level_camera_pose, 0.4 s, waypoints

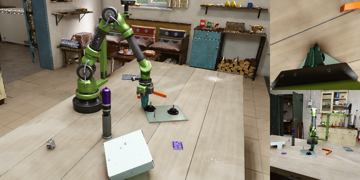R 76 573 1082, 4 100 -2, 57 -1 82, 6. Camera 1361, 2 41 91, 100 -4 0
R519643521504600498557499582006

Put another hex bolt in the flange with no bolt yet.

R519643520503600498557500582000
